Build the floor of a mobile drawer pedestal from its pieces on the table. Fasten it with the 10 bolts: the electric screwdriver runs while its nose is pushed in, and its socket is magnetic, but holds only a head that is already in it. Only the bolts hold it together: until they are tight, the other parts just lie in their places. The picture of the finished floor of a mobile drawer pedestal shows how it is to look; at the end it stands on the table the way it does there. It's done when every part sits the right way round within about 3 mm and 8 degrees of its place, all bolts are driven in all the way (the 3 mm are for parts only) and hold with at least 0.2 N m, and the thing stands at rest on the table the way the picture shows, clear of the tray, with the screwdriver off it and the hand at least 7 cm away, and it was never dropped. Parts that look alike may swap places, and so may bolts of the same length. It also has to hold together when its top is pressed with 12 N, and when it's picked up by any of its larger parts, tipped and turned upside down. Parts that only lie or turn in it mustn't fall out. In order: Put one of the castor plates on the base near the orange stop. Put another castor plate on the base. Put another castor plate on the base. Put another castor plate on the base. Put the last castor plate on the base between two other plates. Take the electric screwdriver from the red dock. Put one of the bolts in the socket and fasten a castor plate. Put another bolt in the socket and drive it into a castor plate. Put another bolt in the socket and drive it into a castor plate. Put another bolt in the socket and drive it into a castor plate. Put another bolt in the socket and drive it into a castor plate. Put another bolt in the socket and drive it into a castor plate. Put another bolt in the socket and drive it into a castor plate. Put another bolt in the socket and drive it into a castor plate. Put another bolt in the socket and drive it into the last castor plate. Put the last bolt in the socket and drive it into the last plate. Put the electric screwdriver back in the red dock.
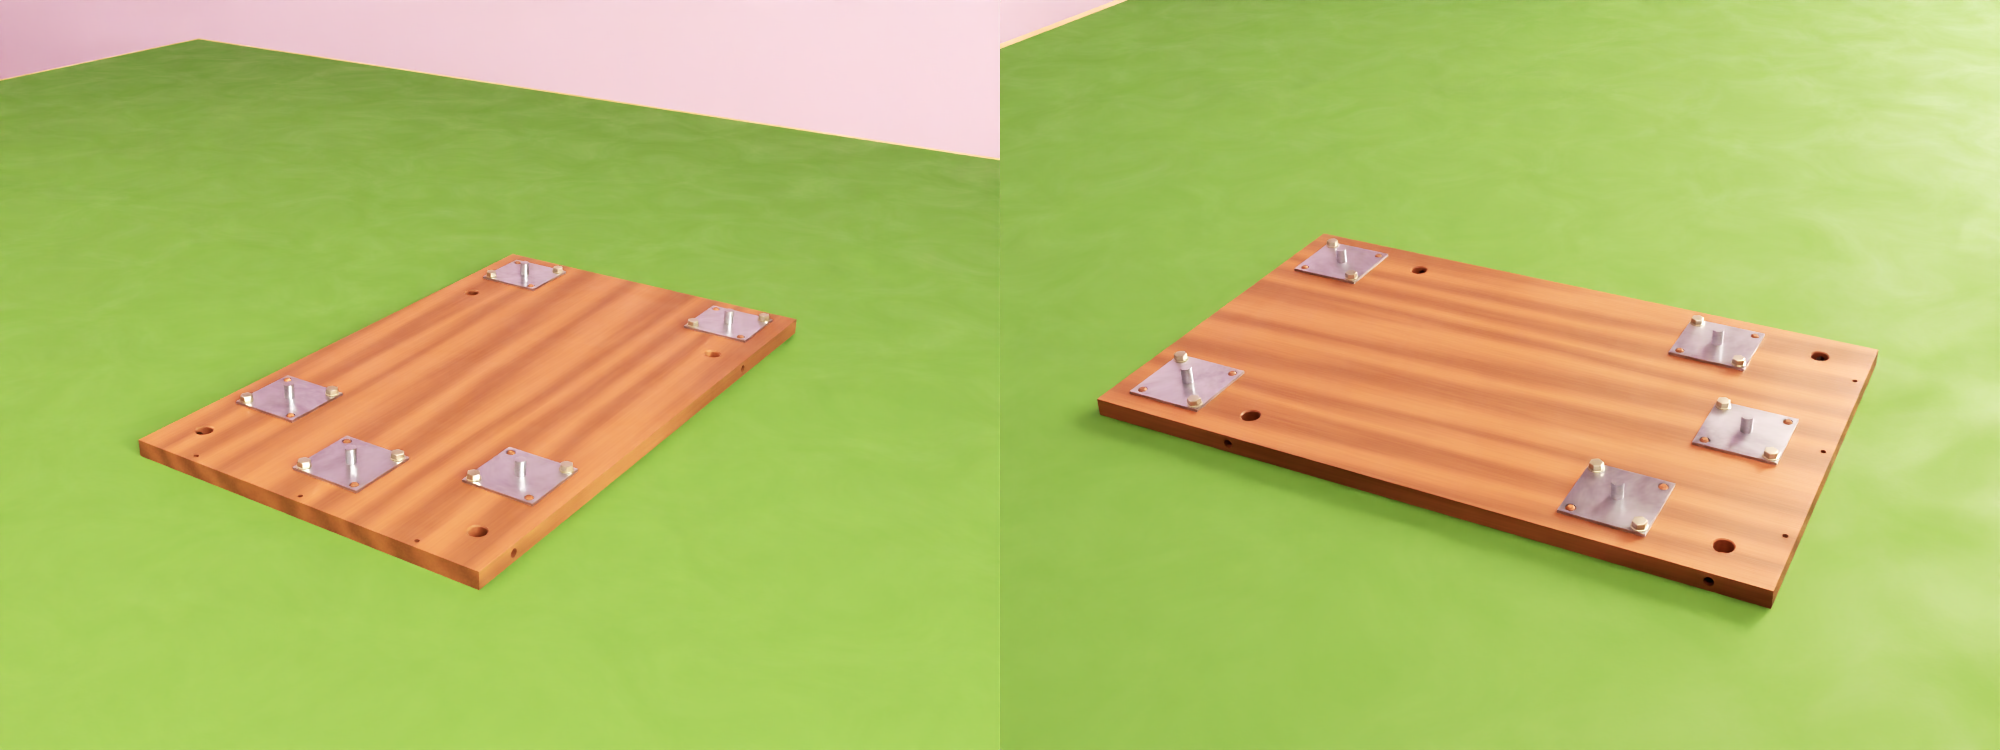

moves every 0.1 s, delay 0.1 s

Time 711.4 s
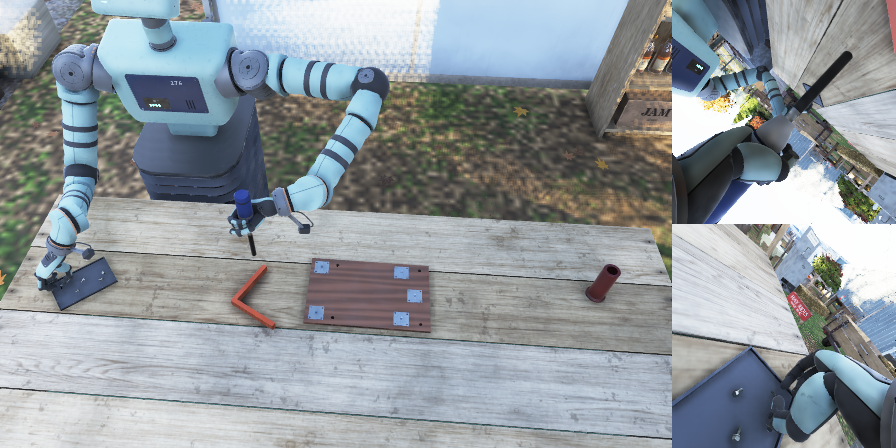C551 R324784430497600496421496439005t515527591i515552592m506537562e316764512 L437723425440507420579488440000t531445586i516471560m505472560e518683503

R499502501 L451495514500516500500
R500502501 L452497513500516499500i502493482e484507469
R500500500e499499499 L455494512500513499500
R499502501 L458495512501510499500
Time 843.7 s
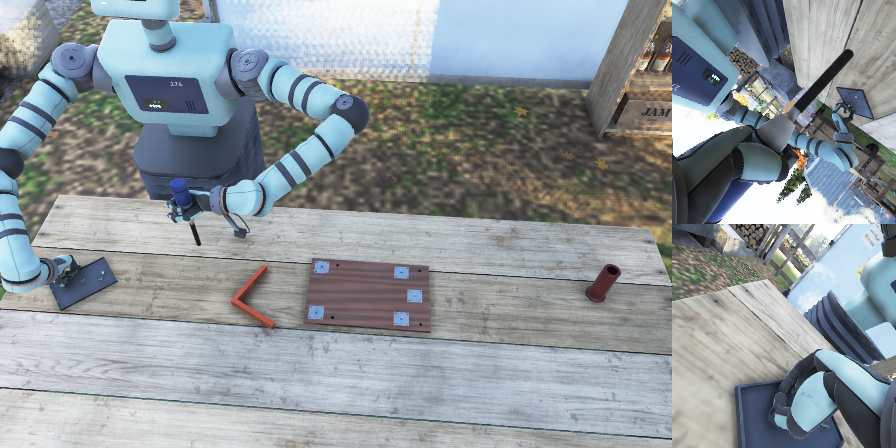C551 R323786434499600505524495597000t515532590i516546592m505537562e298717475 L403720433418506443556488418000t530445586i516470560m505472560e506687482

Rt500504500
Rt500504500
Rt500500499i500498499
Rt500500498i500498498m500500498 Lm499491488
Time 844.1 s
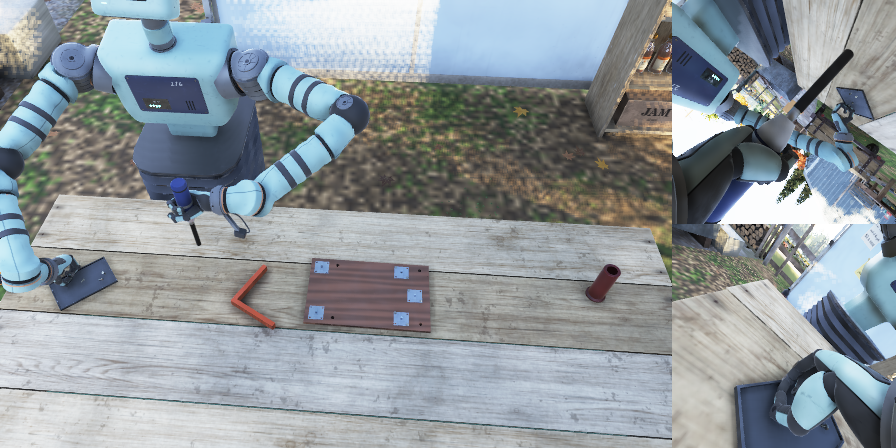C551 R323786434499600505524495597000t515534591i516544593m505537562e298717475 L403720433418506443556488418000t530445586i516470560m505472560e506687481

hold
Rm500500498
Rm500500498 L499498501
hold
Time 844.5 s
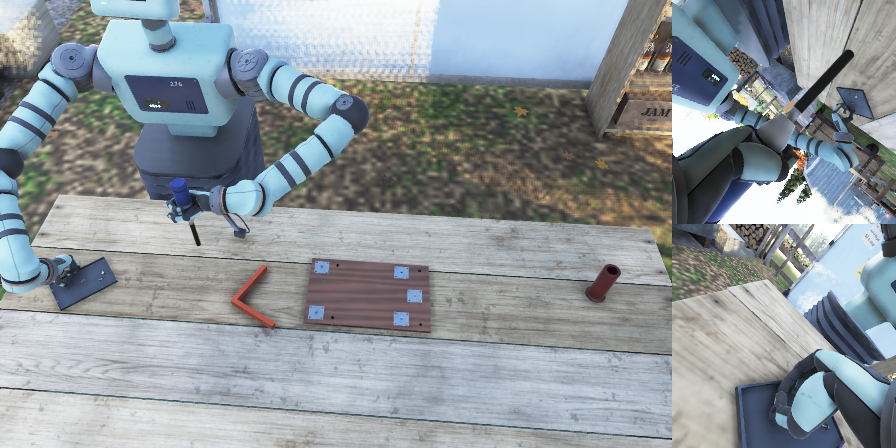C551 R323786434499600505524495597000t515532590i516544591m505537560e297717475 L403720433418506443556488418000t530445586i516470560m504472560e506687481

hold
hold
Lt498493495m500491488
Li502493484
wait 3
Lt498493496
Lm501491488
hold
hold
Ri500499500
Lt498493495
hold
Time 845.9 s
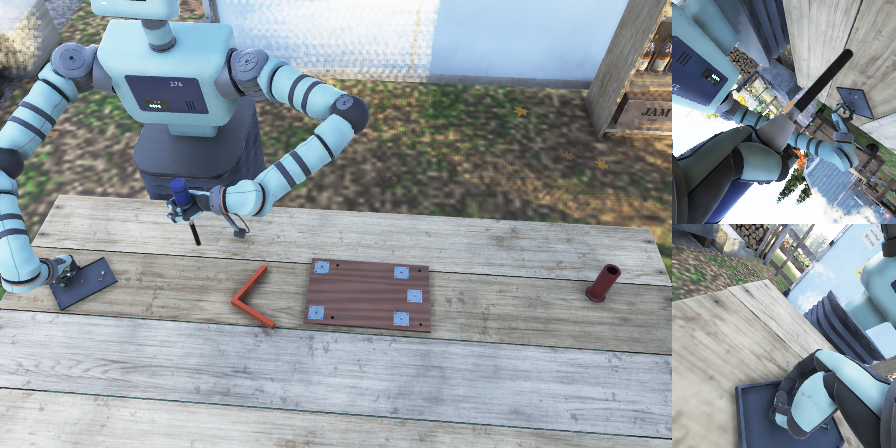C551 R323786434499600505524495597000t515532590i516544591m505537559e297717475 L402720433418506443556488418000t531445585i517470560m505472560e506687481

Lm499491488
hold
hold
Lt498493496i501493483
hold
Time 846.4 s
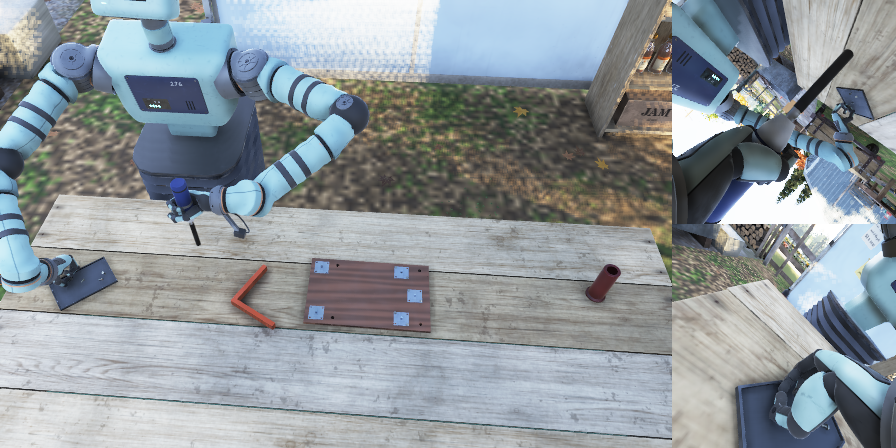C551 R323786434499600505524495597000t515533590i516544591m505537559e297717475 L402720433418506443556488418000t531445585i517470560m504472560e506687481

hold
hold
hold
hold
hold
Lm500491488
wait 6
Rt500502499i500498499
R499499501499501499500m500500499
R499497501499501497500t501503499m500500498
R499495501499500495500 Li500493484
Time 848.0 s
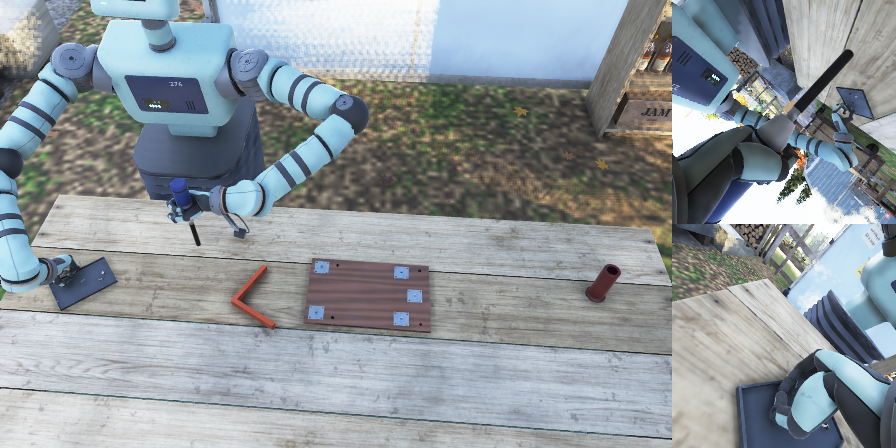C551 R322786434500600504525496597000t514533590i516544591m505537558e297717476 L402720433418506443556488418000t531445585i517470560m504472560e506687481

R499494501498500493500m500500498
R498492502497500491500
R498491503497500488500i500497499
R498490502496500485500 Lt497493496
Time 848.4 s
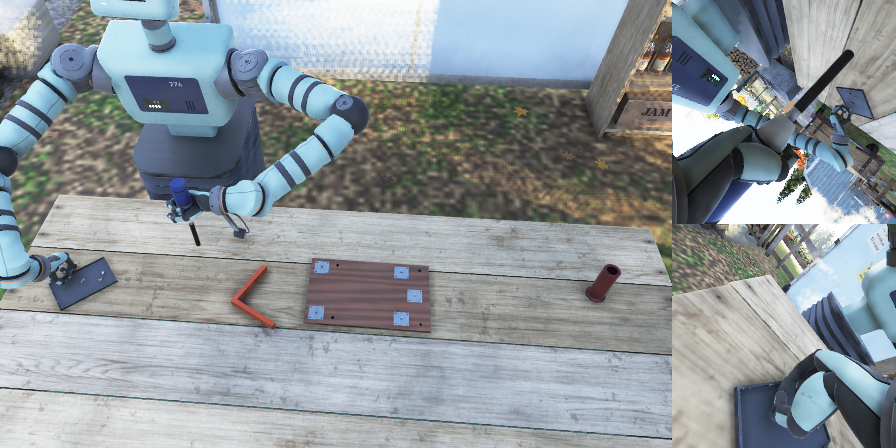C551 R323784434512599501524496597000t515533590i516544592m506537556e293717478 L402720433418506443556488418000t531445585i516470560m504472560e506687482

R500489502496501484500
R503487502496503485500 Li501493483m501491488
R506487502497505487500
R509487502497507490500
